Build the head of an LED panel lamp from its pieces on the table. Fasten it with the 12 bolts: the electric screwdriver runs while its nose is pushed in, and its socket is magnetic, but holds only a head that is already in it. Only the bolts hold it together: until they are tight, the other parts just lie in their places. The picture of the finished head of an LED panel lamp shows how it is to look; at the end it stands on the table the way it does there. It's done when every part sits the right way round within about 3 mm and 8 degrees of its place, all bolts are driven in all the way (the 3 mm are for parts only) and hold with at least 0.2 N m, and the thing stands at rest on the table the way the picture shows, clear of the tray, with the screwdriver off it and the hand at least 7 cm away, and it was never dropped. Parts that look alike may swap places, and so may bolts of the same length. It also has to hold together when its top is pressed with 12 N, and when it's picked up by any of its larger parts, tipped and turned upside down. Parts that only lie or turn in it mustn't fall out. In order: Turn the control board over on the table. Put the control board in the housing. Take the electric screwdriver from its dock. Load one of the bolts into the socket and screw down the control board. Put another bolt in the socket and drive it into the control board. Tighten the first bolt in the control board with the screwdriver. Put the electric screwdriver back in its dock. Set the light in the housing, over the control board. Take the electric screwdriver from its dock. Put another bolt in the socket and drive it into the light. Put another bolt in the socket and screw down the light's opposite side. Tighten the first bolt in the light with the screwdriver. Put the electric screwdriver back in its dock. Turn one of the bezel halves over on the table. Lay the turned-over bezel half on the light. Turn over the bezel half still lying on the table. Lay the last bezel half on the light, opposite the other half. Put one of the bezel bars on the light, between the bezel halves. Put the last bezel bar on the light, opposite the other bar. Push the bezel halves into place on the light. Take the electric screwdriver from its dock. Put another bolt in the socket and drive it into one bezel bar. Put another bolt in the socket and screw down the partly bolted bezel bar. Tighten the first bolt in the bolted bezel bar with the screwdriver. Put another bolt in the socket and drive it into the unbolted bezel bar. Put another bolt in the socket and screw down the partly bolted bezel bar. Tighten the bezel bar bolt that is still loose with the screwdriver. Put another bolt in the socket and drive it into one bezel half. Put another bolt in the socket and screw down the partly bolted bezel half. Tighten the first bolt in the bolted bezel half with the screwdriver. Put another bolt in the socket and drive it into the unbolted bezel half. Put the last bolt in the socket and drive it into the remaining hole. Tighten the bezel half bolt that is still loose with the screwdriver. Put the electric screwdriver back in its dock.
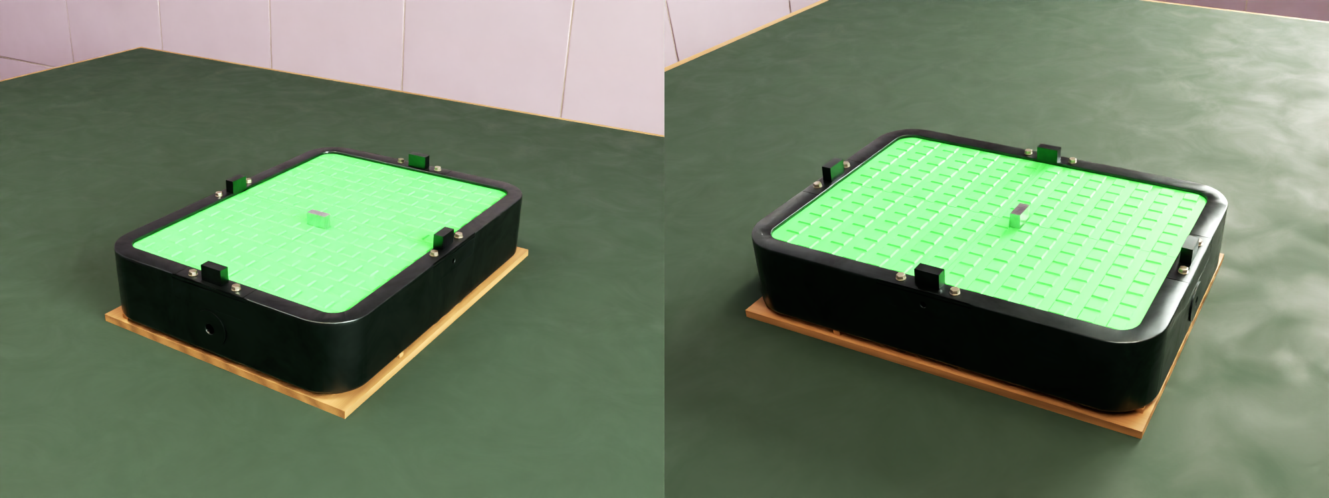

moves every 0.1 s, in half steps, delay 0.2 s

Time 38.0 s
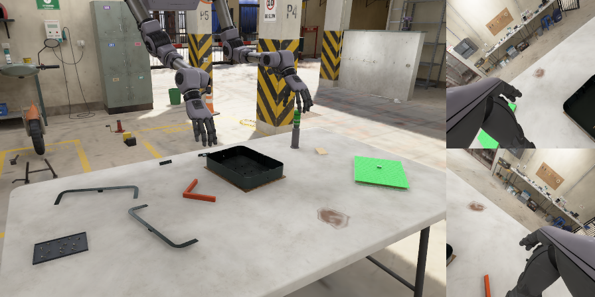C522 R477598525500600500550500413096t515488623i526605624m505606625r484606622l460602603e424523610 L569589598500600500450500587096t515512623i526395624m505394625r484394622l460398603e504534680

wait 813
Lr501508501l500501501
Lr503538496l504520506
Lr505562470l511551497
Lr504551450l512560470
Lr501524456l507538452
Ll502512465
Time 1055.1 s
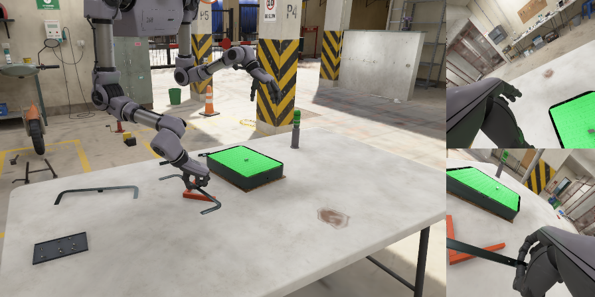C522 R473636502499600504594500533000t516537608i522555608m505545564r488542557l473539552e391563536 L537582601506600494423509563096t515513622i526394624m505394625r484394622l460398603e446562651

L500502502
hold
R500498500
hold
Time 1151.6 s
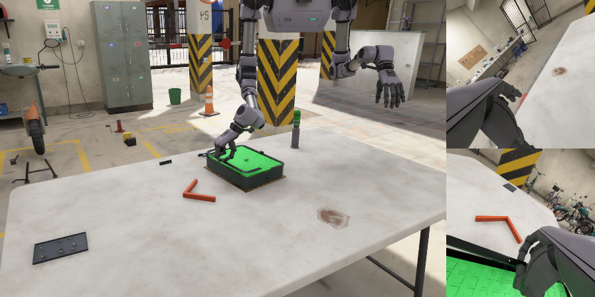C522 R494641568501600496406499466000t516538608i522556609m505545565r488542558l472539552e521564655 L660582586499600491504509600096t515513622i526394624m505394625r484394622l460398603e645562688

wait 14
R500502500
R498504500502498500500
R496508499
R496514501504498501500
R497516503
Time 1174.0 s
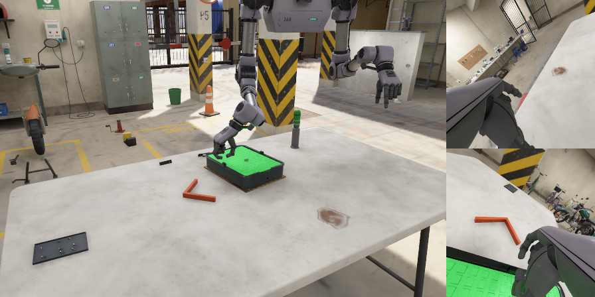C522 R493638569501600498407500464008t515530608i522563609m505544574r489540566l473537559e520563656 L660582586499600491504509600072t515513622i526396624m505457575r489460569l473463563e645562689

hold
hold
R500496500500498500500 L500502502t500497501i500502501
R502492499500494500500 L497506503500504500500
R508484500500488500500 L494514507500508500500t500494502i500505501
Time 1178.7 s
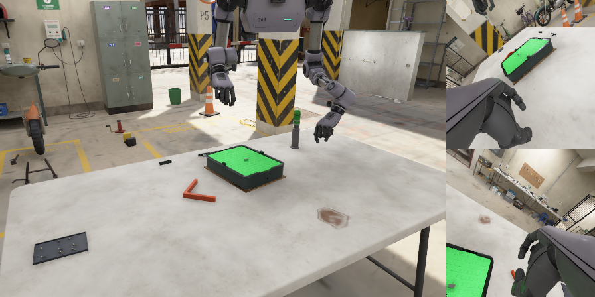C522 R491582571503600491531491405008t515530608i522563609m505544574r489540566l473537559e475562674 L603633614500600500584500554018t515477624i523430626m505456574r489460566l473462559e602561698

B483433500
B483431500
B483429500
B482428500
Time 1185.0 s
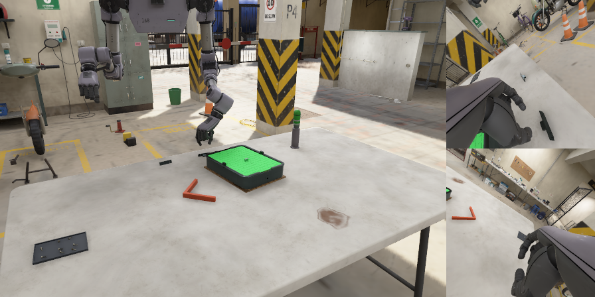C522 R358582585503600491531491405008t515530608i522563609m505544574r489540566l473537559e345562688 L469644628500600500584500554018t515477624i523430626m505456574r489460566l473462559e471562707

L498538501
L498536501
L497530503
L497522505
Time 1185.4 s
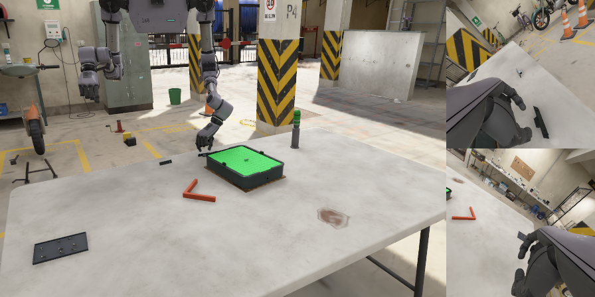C522 R358582585503600491531491405008t515530608i522563609m505544574r489540566l473537559e345562688 L468652628500600500584500554018t515477624i523430626m505456574r489460566l473462559e471563704

L496512509
L495504511
L495500511
L495498511
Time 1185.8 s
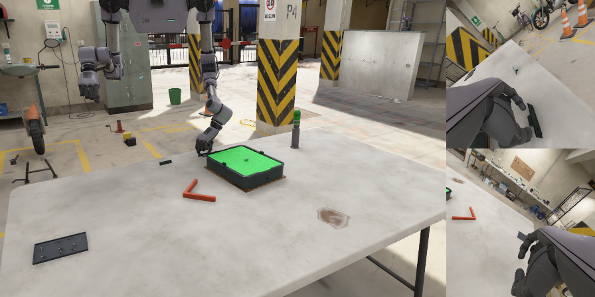C522 R358582585503600491531491405008t515530608i522563609m505544574r489540566l473537559e345562688 L468656629500600500584500554018t515477624i523430626m505456574r489460566l473462559e470563703

L496500509
L496500509
L496500509
L495500511
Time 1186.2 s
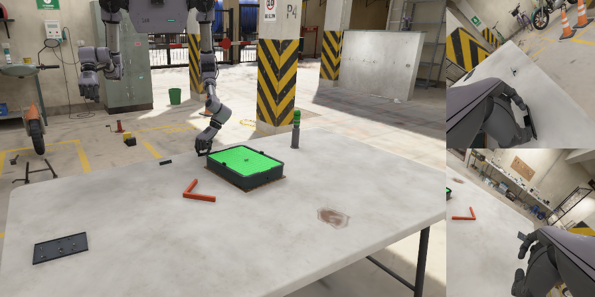C522 R358582585503600491531491405008t515530608i522563609m505544574r489540566l473537559e345562688 L467656631500600500584500554018t515477624i523430626m505456574r489460566l473462559e469563705

L496496509
L499490506
L500482502
L500474500
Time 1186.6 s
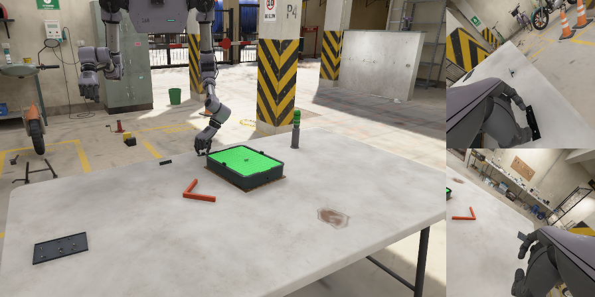C522 R358582585503600491531491405008t515530608i522563609m505544574r489540566l473537559e345562688 L466655633500600500584500554018t515477624i523430626m505456574r489460566l473462559e469562708

L500476500
L500488500
hold
hold
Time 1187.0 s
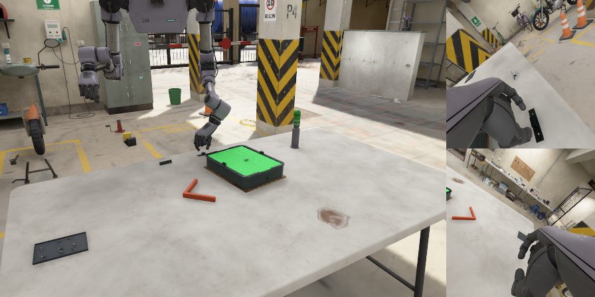C522 R358582585503600491531491405008t515530608i522563609m505544574r489540566l473537559e345562688 L466651634500600500584500554018t515477624i523430626m505456574r489460566l473462559e468562710

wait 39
Rt500499500i500501500 L500498500
R500506502 L503494497500498500500
R500514502 L506486493500494500500
R499530504502500500500 L513468489498486500500
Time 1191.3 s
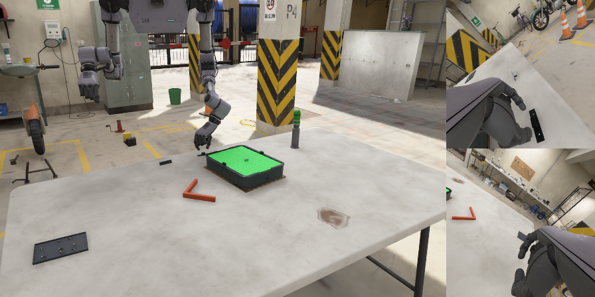C522 R358582585503600491531491405009t515530608i522563609m505544574r489540566l473537559e345562688 L466650633500600500584500554018t515477624i523430626m505456574r489460566l473462559e468562710

R496548507 L519450482498480501500
R494564509502500500500 L525434473498474501500
R491574510502498500500t500499500 L526424467498468501500
R491582510 L529418464498466501500
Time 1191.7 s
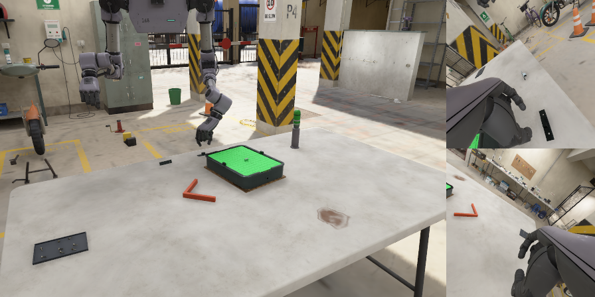C522 R357592586503600493531492405009t515530608i522564609m505544574r489540566l473537559e345561691 L470640629499600499576501566018t515477624i523430626m505456574r489460566l473462559e470561714

R493584511501500502500 L532416462498464501500
R495586511503500503500 L534414461498464501500
R493588513i500501500 L534412461496464501500
R491586510502500500500 L532412462496464501500
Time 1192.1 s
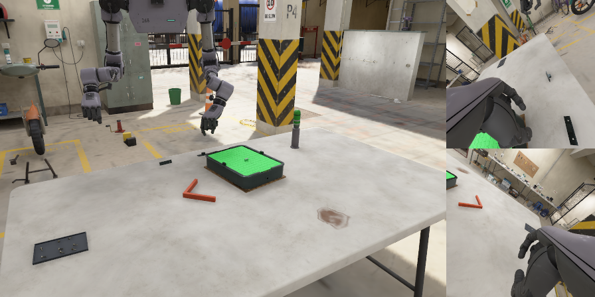C522 R356610589502600495532495405010t515529608i522564609m505544574r489540566l473537559e345561694 L476622621499600497556503583018t515477624i523430626m505456574r489460566l473462559e472559718

R491584510504500501500 L532412462498464501500
R492582506t500499500 L534412461498464501500
R492586508501498502500 L535410457496464501500
R493584511504498501500 L534414461498466501500
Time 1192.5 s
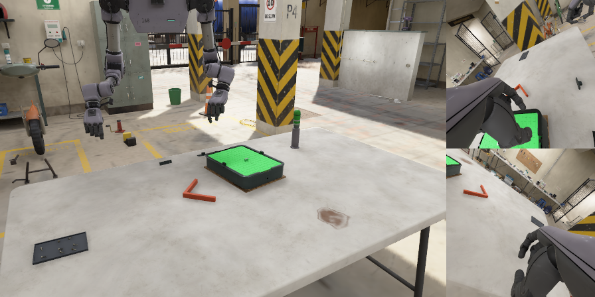C522 R354628591501600497532497405011t515529608i522564609m505544574r489540566l473537559e346561693 L483603613499600494532506595018t515477624i523430626m505456574r489460566l473462559e474560716

R494576507 L531420464498468501500
R495564505502500500500 L526434471498474501500
R495550505501500502500 L519450482498480500500
R497530503 L513468491500488500500
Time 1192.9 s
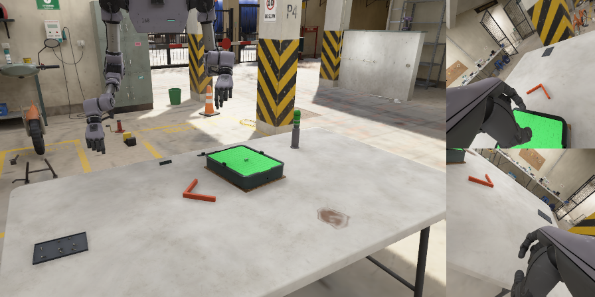C522 R353645592501600500533499406011t515528608i522564609m505544574r489540566l473537559e347562688 L490586605499600492509509599018t515477624i523430626m505456574r489460566l473462559e476561709

L505488495500494500500
hold
hold
hold
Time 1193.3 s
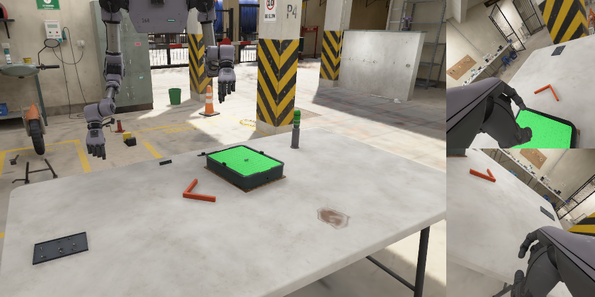C522 R352648593500600500533500406011t515528608i522564609m505544574r489540566l473537559e347562686 L492582604500600491503509600018t515477624i523430626m505456574r489460566l473462559e476562706

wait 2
B500502499
B499508498
B497516496
B496524494
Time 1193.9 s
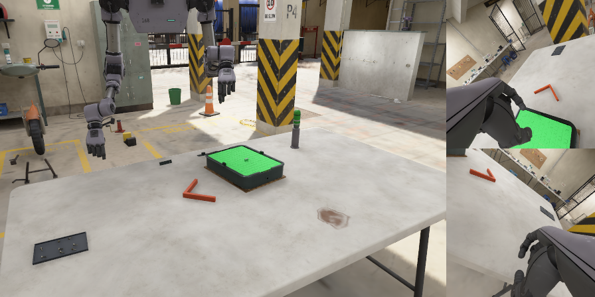C522 R352648593500600500533500405011t515528608i522564609m505544574r489540566l473537559e349562687 L492582604500600491503509600018t515477624i523430626m505456574r489460566l473462559e477562706

B495532492
R502500500 L502498500 B494539490
B492546488
B491552487
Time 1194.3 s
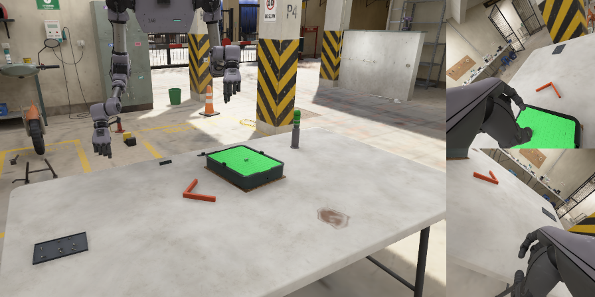C522 R361648597500600500531500405011t515528608i522564609m505544574r489540566l473537559e361562692 L501582605500600491505509599018t515477624i523430626m505456574r489460566l473462559e490562709

B491558485
B491561484
B490565483
B490568483
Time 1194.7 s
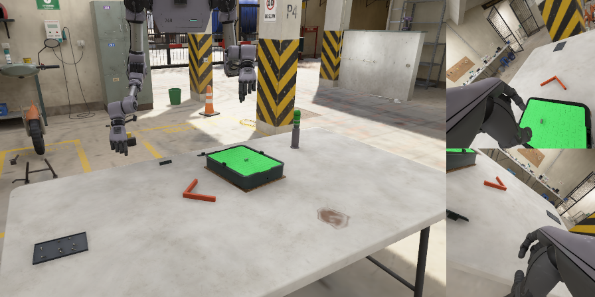C522 R380648607500600500527500404011t515528608i522564609m505544574r489540566l473537559e384562701 L520582609499600491509509599018t515477624i523430626m505456574r489460566l473462559e514562712

B490570482
B489573481
B489571482
B489570482
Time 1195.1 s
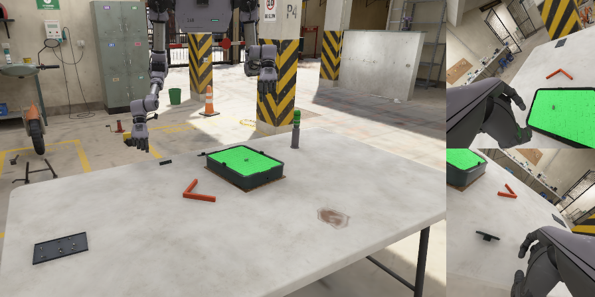C522 R404648616500600500522500402011t515528608i522564609m505544574r489540566l473537559e414562711 L544582611499600491515509599018t515477624i523430626m505456574r489460566l473462559e544562715

B489570482
B490566483
B491563484
B491558485
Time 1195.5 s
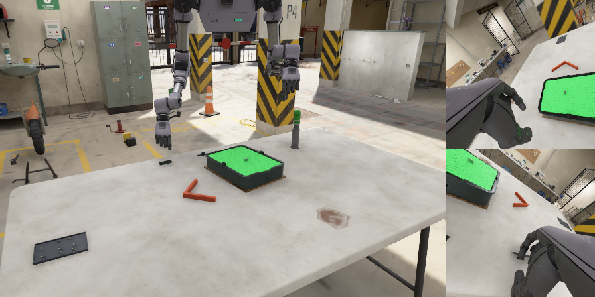C522 R429648625500600500516500401011t515528608i522564609m505544574r489540566l473537559e444562719 L569582613498600491520509598018t515477624i523430626m505456574r489460566l473462559e574562716

B491554486
B492547488
B494542489
B495534491
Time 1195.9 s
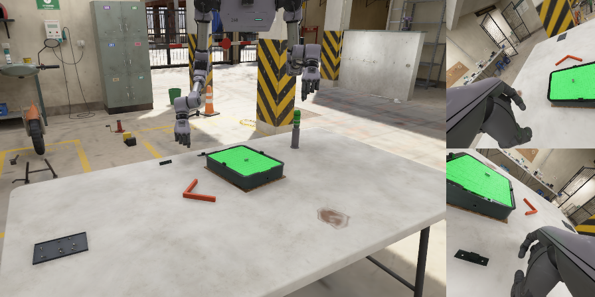C522 R450648632500600500512500401011t515528608i522564609m505544574r489540566l473537559e467562725 L589582613498600492524509597018t515477624i523430626m505456574r489460566l473462559e597562716

B496526493
B497519495
B498512497
hold
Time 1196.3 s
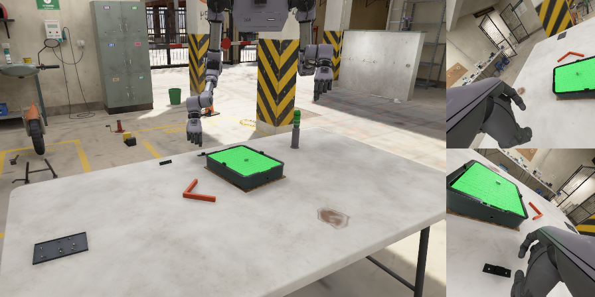C522 R461648634500600500510500400011t515528608i522564609m505544574r489540566l473537559e480562727 L600582612498600492527509596018t515477624i523430626m505456574r489460566l473462559e609562715

hold
hold
hold
hold
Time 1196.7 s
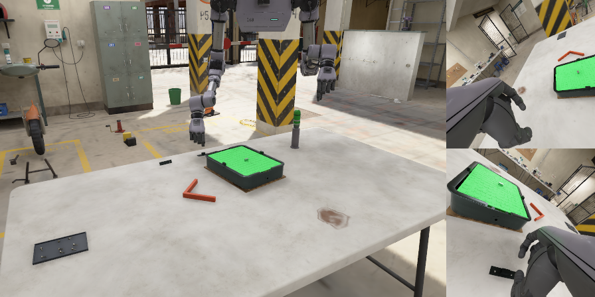C522 R463648635500600500509500400011t515528608i522564609m505544574r489540566l473537559e481562727 L601582612497600492527509596018t515477624i523430626m505456574r489460566l473462559e610562715

hold
hold
hold
hold
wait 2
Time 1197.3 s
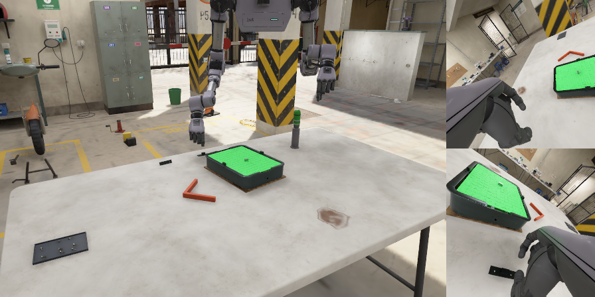C522 R463648635500600500509500400011t515528608i522564609m505544574r489540566l473537559e481562727 L601582612498600492527509596018t515477624i523430626m505456574r489460566l473462559e611562715

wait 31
R500504500
R500512500
R502524499
R504534499
R504540499
R504538499
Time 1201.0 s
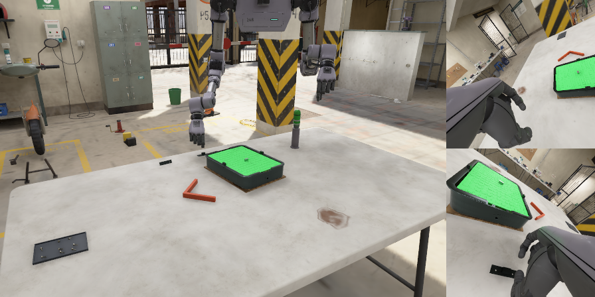C522 R463652635500600500509500400011t515528608i522564609m505544574r489540566l473537559e481563724 L601582612498600492527509596018t515477624i523430626m505456574r489460566l473462559e610562715

R504534501
R501528502
R500520502
R500514500
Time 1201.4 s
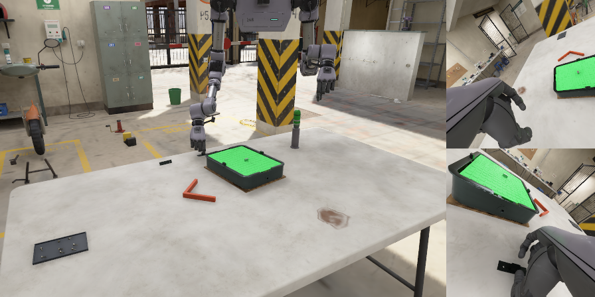C522 R464660635500600500509500400011t515528608i522564609m505544574r489540566l473537559e482563719 L601582612498600491527509596018t515477624i523430626m505456574r489460566l473462559e610562715

R500508498
R502504500
R500502502
hold
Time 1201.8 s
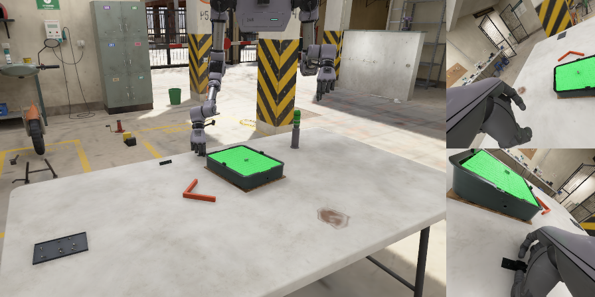C522 R464662635500600500509500400011t515528608i522564609m505544574r489540566l473537559e482563718 L601582612498600492527509596018t515477624i523430626m505456574r489460566l473462559e611562715

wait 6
R500502500
hold
Rt500500501
Ri500501501
hold
hold
hold
Rt501500501
hold
hold
Rt500502500i500499500
R502500500t500502499i500498499r500500499
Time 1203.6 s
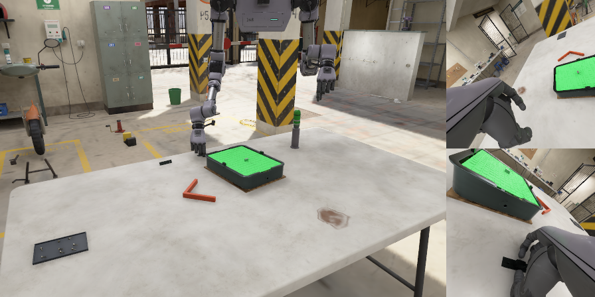C522 R464662635500600500509500400011t516528608i522565610m505544574r489540566l473537559e482563718 L601582612498600492527509596018t515477624i523430626m505456574r489460566l473462559e611562715

R502496500t500504498i500496498m500500497r500500497l500500498
Ri500496499
Rt500503499m500500497r500500497l500500497
Rt500502500i500498500m500500497r500500497
Rt500502500m500500497r500500497l500500498
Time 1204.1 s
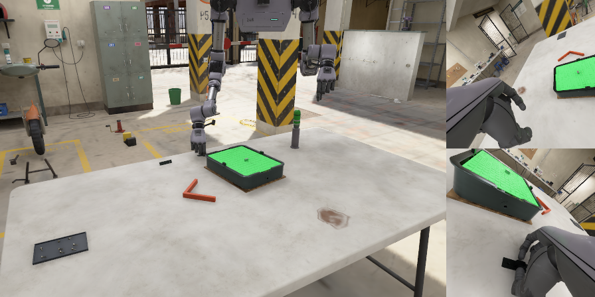C522 R464662635500600500509500400005t516532607i522560608m505544571r489540563l473537557e482563718 L601582612498600492527509596018t515477624i523430626m505456574r489460566l473462559e611562715

Rt500502500i500498499m500500497r500500497l500500498
Rt500502500i500498500m500500497r500501498l500501498
Rt500502500i500498500m500500497r500501498l500501498
Rt500502500i500498500m500501498r500501499
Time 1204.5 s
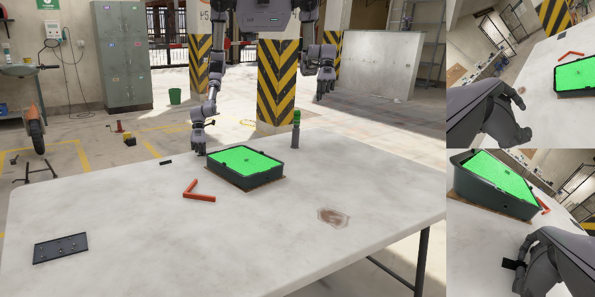C522 R464662635500600500509500400002t516534607i522558608m505544567r489540559l473538554e482563718 L601582612498600492527509596018t515477624i523430626m505456574r489460566l473462559e611562715

Rt500502500i500498500m500501498r500501499l500501499
hold
Rt500502500i500498500
Rt500503500
Ri500498499
Ri500497499
Rt501503499
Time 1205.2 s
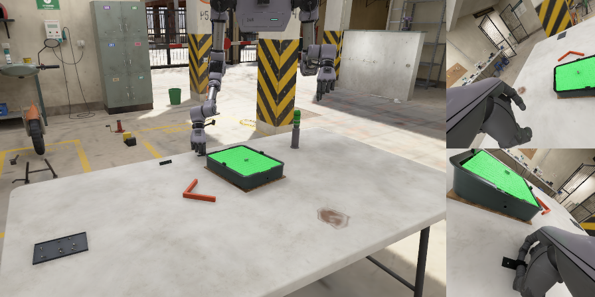C522 R464662635500600500509500400000t516537608i522556608m505545564r488542558l473539553e482563718 L601582612498600492527509596018t515477624i523430626m505456574r489460566l473462559e611562715

hold
hold
Rt500503499
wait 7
R500500500
R500498500
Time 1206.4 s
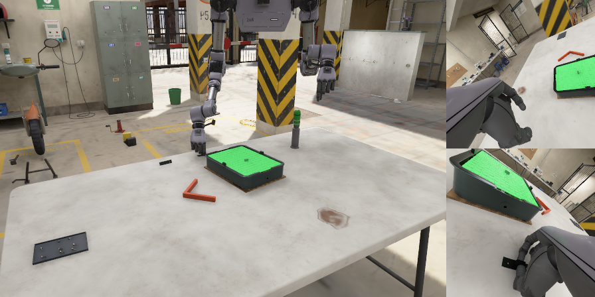C522 R464662635500600500509500400000t515537608i522556609m505545564r488542558l473539553e482563718 L601582612498600492527509596018t515477624i523430626m505456574r489460566l473462559e611562715

R500494500
R500488500
R498482500t501503499
R498476500i500497499
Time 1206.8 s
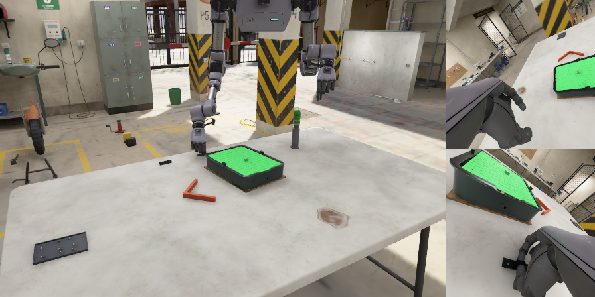C522 R464661635500600500509500400000t515537608i522556609m505545564r488542558l473539553e482563719 L601582612498600492527509596018t515477624i523430626m505456574r489460566l473462559e611562715

R500472502
R500470502
R500474500i500496498
R498480500
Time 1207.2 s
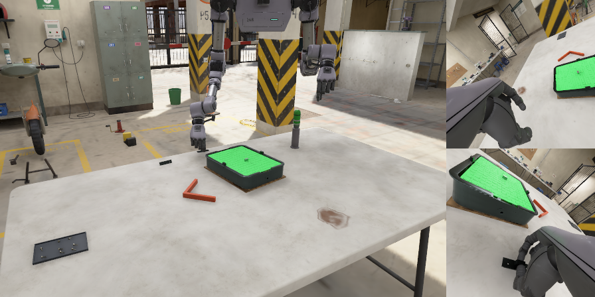C522 R464655635500600500509500400000t515537608i522556609m505545564r488542558l473539553e482563723 L601582612498600492527509596018t515477624i523430626m505456574r489460566l473462559e611562715

R500488500m500500501
Ri500497499
Rm500499502r500500501
Rl500500501
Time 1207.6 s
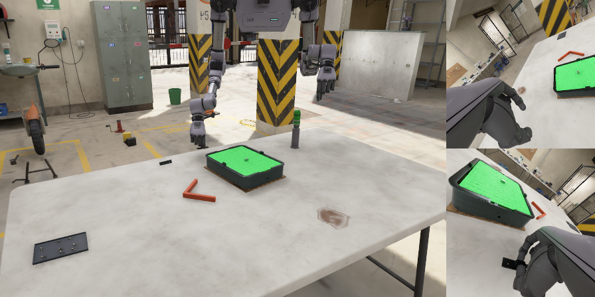C522 R464652635500600500509500400000t516537608i522555609m505545565r488542558l473539553e482563725 L601582612498600492527509596018t515477624i523430626m505456574r489460566l473462559e611562715

Rt501502500i500498499
Rm500500502r500499502l500500502
Rt501501499i500499499
Rt500501499m500500503r500499502l500499502
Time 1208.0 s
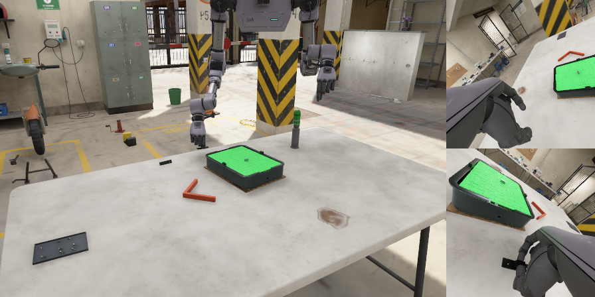C522 R464652635500600500509500400000t516537608i522555609m505544567r488542559l473539554e482563725 L601582612498600492527509596018t515477624i523430626m505456574r489460566l473462559e611562715

Rr500500502
Rt500502499i500498499m500500502
Rt501504499i500497499m500500499
Ri500496498m500500498r500500498l500501499
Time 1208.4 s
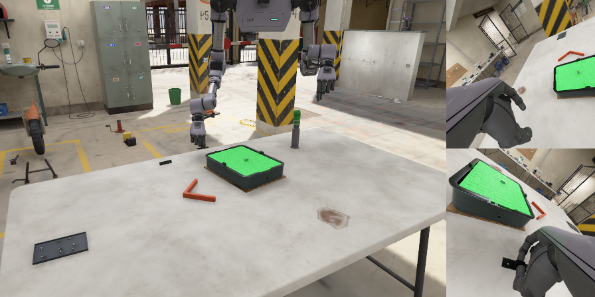C522 R464652635500600500509500400000t515537608i522556609m505544570r489541562l473538556e482563725 L601582612498600492527509596018t515477624i523430626m505456574r489460566l473462559e611562715

Rm500500497l500501498
Rr500501498
Rt501502499i500497499
Ri500498499
Rm500500501r500499501l500500501
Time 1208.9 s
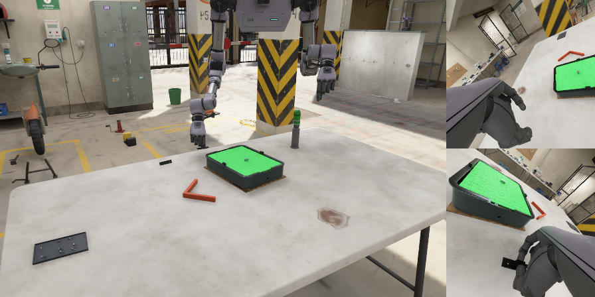C522 R464652635500600500509500400000t516537608i522555609m505544567r488542559l473539554e482563725 L601582612498600492527509596018t515477624i523430626m505456574r489460566l473462559e611562715

Rt500501499m500500502r500499502l500499502
Ri500499499m500500503r500499502
Rt500501500m500500503r500500502l500499502
R500498498i500498499
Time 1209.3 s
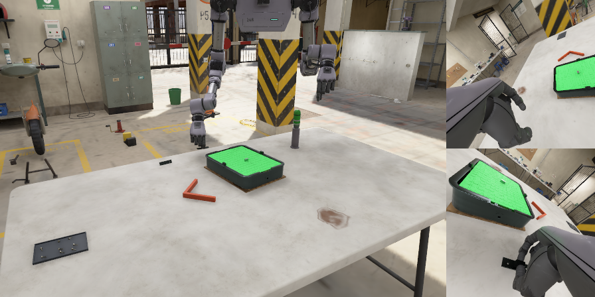C522 R464652635500600500509500400000t516537608i522555609m505544568r489541561l473538555e482563725 L601582612498600492527509596018t515477624i523430626m505456574r489460566l473462559e611562715

R503492495498500500500t501503499i500497499m500500499l500501500
R505480489t501504498r500500499l500501498
R507462479495498497500m500500498r500500498
R509446471493498496500t501502499
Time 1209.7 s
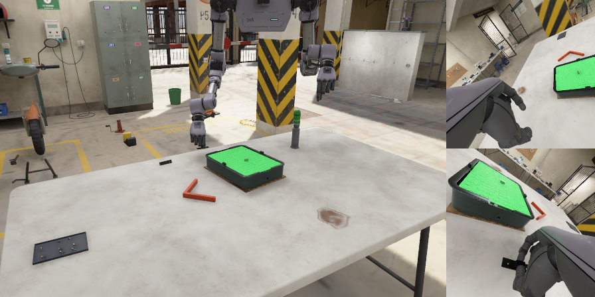C522 R465651634500600499509499400000t516537608i522555609m505544569r489541562l473538556e482563725 L601582612498600492527509596018t515477624i523430626m505456574r489460566l473462559e611562715

R512438468491498496500i500498499
R514440468491498494500m500500501r500500501l500500501
R511450472493498494500t500501500i500499499
R507464479m500500502r500500502l500499502
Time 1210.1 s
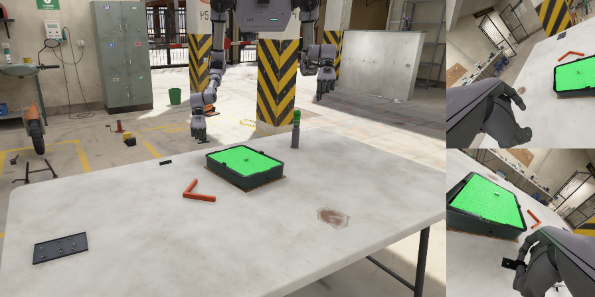C522 R467639628503600494511493401000t516537608i522555609m505544568r488541560l473539555e482563727 L601582612498600492527509596018t515477624i523430626m505456574r489460566l473462559e611562715

R505482489
R503494497498500500500t500502499i500498499
hold
Rm500500499l500500499
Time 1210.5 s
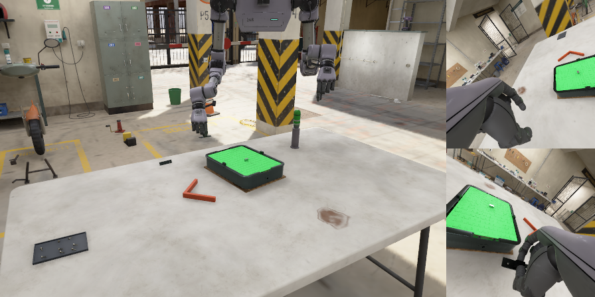C522 R468633624505600491511491401000t516536609i522556609m505544570r489541562l473538557e482563726 L601582612498600492527509596018t515477624i523430626m505456574r489460566l473462559e611562715

Rt501503499r500500499
Rl500501499
Rm500500499
Ri500497499r500500499
